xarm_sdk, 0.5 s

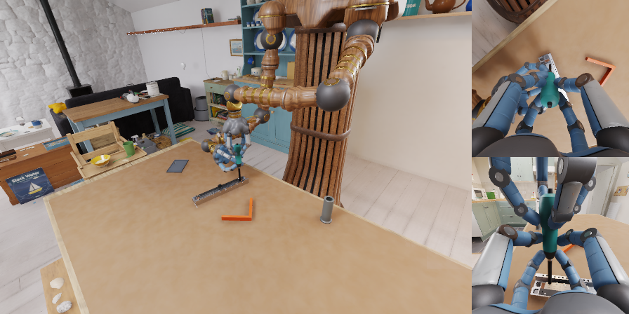R 561 -89 140, 9 100 1, 71 -6 -70, 36, tips 0 -32 174, 27 3 172, 2 24 170, -26 -2 171. L 560 -81 206, -1 0 -100, -19 98 0, 29, tips 0 23 178, 25 0 178, 0 -26 177, -24 0 178. Base. Camera 1251 656 737, -59 -64 -49, -71 70 -7
right.set_servo_cartesian([560.8, -88.7, 139.6, -88.9, -45.2, -6.2])
right.set_gripper_position(158)
right.move_thumb(0.0, -32.1, 174.1)
right.move_index(26.9, 2.6, 171.7)
right.move_middle(2.4, 23.7, 170.5)
right.move_ring(-25.5, -1.8, 171.4)
left.set_servo_cartesian([560.5, -81.4, 206.5, 180.0, -0.5, -169.0])
left.set_gripper_position(128)
left.move_thumb(0.0, 23.0, 178.0)
left.move_index(24.8, 0.1, 177.7)
left.move_middle(-0.2, -26.0, 177.4)
left.move_ring(-23.9, 0.5, 178.0)
base.move(0.0, 0.0, 0.0)

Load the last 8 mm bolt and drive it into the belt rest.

right.set_servo_cartesian([560.8, -87.9, 134.7, -89.9, -45.0, -5.3])
right.set_gripper_position(85)
right.move_thumb(0.0, -14.8, 164.2)
right.move_index(3.9, 0.0, 158.2)
right.move_middle(0.0, 3.5, 158.2)
right.move_ring(-3.7, 0.0, 157.8)
left.set_servo_cartesian([561.2, -81.8, 203.6, 179.9, -0.6, -169.1])
left.set_gripper_position(64)
left.move_thumb(1.0, -6.9, 158.0)
left.move_index(-17.3, 0.2, 147.2)
left.move_middle(0.4, 15.5, 147.7)
left.move_ring(18.8, 0.2, 146.3)
